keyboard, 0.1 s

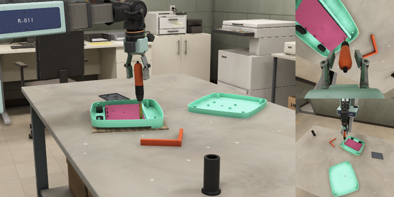R -38 276 1503, 5 100 6, 85 -1 -53, 57. Base. Camera 473, 0 23 97, 100 1 0

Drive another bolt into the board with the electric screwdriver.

> z3
